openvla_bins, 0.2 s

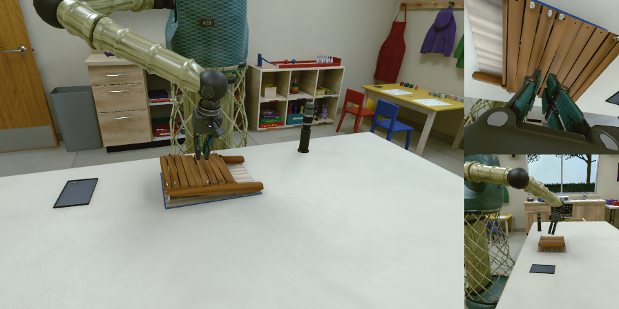R -97 -11 904, -19 76 63, -95 2 -31, 13. Base. Camera 517, 2 -89 -45

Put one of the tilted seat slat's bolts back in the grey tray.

120 115 154 110 128 125 31 128 128 128
